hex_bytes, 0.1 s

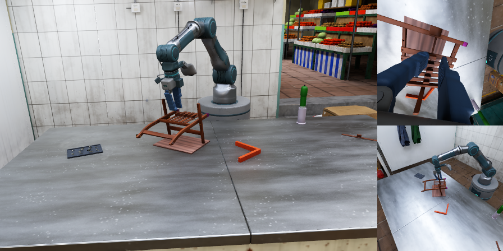R -61 362 1358, 13 98 17, 52 -21 83, 26. Base. Camera 534, -1 32 95, 100 3 0

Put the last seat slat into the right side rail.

77486B7958007F781BB5F800800800
